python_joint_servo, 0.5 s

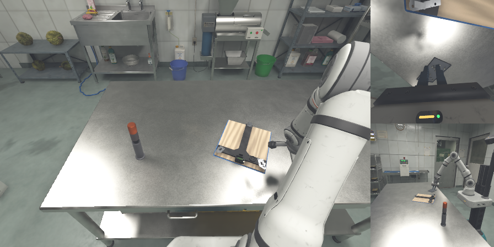R joints 32 31 121 -59 19 -57, 460 -327 78, 10 -40 -91, 97 -15 17, 17. Torso joints 455. Base. Head 0 43. Camera 6 151 731, 73 1 -69, 1 -100 0
arm.servo_j([0.563, 0.538, 2.108, -1.022, 0.337, -0.999])
arm.gripper.move(0.017)
torso.move(0.455)
base.move(0.000, 0.000, 0.000)
head.move(0.008, 0.756)

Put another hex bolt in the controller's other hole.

arm.servo_j([0.599, 0.621, 2.114, -1.773, 0.483, -0.448])
